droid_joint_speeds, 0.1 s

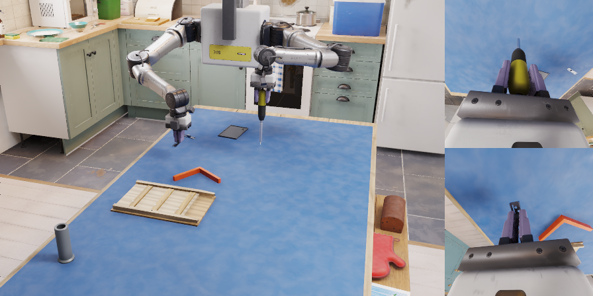R joints 74 20 -93 77 -102 78 -121, 575 -75 95, -1 1 -100, 1 100 1, 7. L joints 82 53 -79 115 85 -95 62, 480 251 270, 5 0 -100, 3 -100 0, 32. Torso joints 503. Base. Camera 2288 641 877, -87 -27 -41, -30 96 0

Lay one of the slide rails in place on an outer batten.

[0.00, -0.02, 0.00, -0.01, 0.00, 0.00, 0.01, 1.00, 0.00, 0.02, 0.00, 0.00, 0.00, -0.01, -0.02, 1.00, 0.000, 0.293, 0.003, 0.00]
